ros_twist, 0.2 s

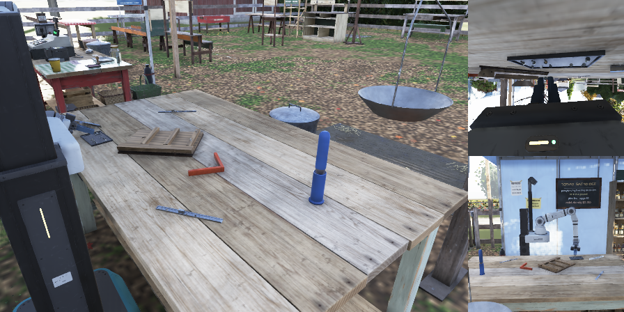R 455 -277 47, -17 -87 -47, 99 -14 -10, 6. Base. Camera -1012 9 578, 73 -53 -44, -59 -81 0

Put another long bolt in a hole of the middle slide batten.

twist: {linear: {x: -0.088, y: -0.075, z: 0.050}, angular: {x: 0.20, y: 0.40, z: -0.54}}
gripper: {position: 0.000}
cmd_vel: {linear: {x: 0.000, y: 0.000}, angular: {z: 0.00}}
